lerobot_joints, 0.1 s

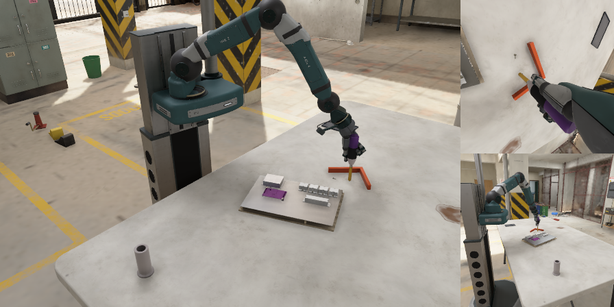R joints -45 54 98 -10 -107, 536 428 128, 85 4 -52, -41 67 -62, 0, tips 70 93 78, 22 51 86, 5 42 73. Torso joints 716. Base. Camera 1281 -623 815, -74 48 -48, 56 83 -4
{"j1.pos": -45.2, "j2.pos": 53.9, "j3.pos": 97.6, "j4.pos": -9.7, "j5.pos": -106.8, "grip.pos": 0, "thumb_x.pos": 70.4, "thumb_y.pos": 93.2, "thumb_z.pos": 77.8, "index_x.pos": 22.0, "index_y.pos": 50.5, "index_z.pos": 85.9, "middle_x.pos": 5.0, "middle_y.pos": 42.0, "middle_z.pos": 72.7, "t1.pos": 715.9, "forward.pos": 0.0, "left.pos": 0.0, "turn_left.pos": 0.0}

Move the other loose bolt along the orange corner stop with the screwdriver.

{"j1.pos": -44.4, "j2.pos": 53.4, "j3.pos": 98.5, "j4.pos": -9.6, "j5.pos": -107.0, "grip.pos": 0, "thumb_x.pos": 64.5, "thumb_y.pos": 95.5, "thumb_z.pos": 79.4, "index_x.pos": 22.0, "index_y.pos": 48.3, "index_z.pos": 80.3, "middle_x.pos": 4.6, "middle_y.pos": 43.6, "middle_z.pos": 66.8, "t1.pos": 716.0, "forward.pos": 0.1, "left.pos": 0.0, "turn_left.pos": 0.0}
